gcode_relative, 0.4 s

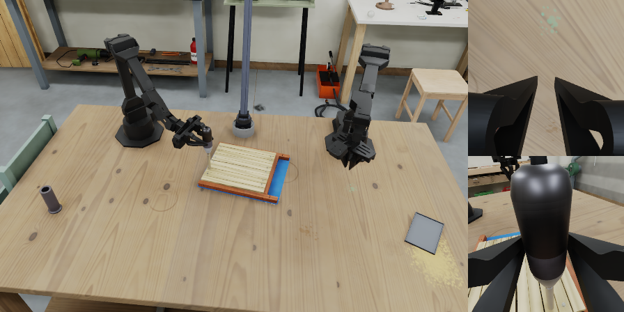R 298 -111 176, 39 89 -24, 91 -40 -1, 36. L 359 392 150, 1 0 -100, 73 69 1, 17. Camera 1300 84 1005, -74 -7 -66, -10 100 0

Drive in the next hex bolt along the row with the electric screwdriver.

T1 G91 G1 X0.9 Y2.0 Z0.1 A-0.7 B0.3 C-0.1 S31.8
T2 G91 G1 X0.0 Y0.0 Z0.0 A0.0 B0.0 C0.0 S16.5
